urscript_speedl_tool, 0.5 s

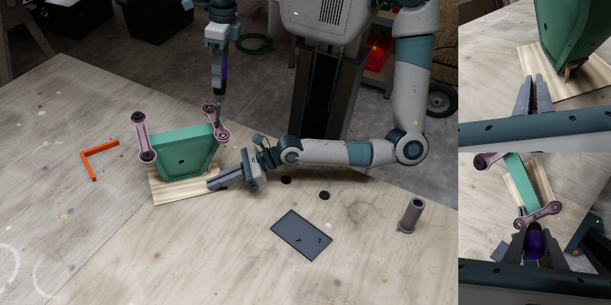R -24 635 927, -5 100 -7, 27 8 96, 33. L -50 954 839, -88 46 -10, -11 0 99, 8. Base. Camera 976, 0 70 72, 100 0 0

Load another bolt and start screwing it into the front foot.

speedl(in_tool([0.016, -0.001, 0.002, 0.00, -0.10, -1.01]), a=5) # right
rq_move(209) # right
speedl(in_tool([0.000, 0.000, 0.000, 0.00, 0.00, 0.00]), a=5) # left
rq_move(237) # left
set_base([0.000, 0.000, 0.000])
